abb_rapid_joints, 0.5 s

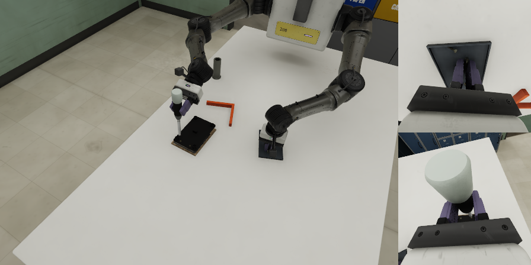R joints 82 27 -80 63 30 -45 57, 826 -215 202, 91 -2 -41, -2 -100 1, 31. L joints 74 12 -75 51 73 -90 -137, 670 111 16, -4 -1 -100, 11 -99 0, 10. Torso joints 205. Base. Camera 1404 203 865, -58 -33 -74, -50 87 0
T_ROB_R: MoveAbsJ [82.4,26.9,-79.9,63.2,30.4,-44.7,57.4], vmax, fine, tool0;
T_ROB_R: g_MoveTo 31.0;
T_ROB_L: MoveAbsJ [73.9,12.3,-75.4,51.2,72.5,-90.3,-136.6], vmax, fine, tool0;
T_ROB_L: g_MoveTo 9.7;
Set_torso [204.7];
Set_base [0.0,0.0,0.0];

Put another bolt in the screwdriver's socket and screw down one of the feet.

T_ROB_R: MoveAbsJ [82.4,26.9,-79.9,63.2,30.4,-44.6,57.4], vmax, fine, tool0;
T_ROB_R: g_MoveTo 0.5;
T_ROB_L: MoveAbsJ [74.0,12.2,-75.4,50.9,72.5,-90.3,-136.8], vmax, fine, tool0;
T_ROB_L: g_MoveTo 0.5;
Set_base [0.1,0.0,0.0];
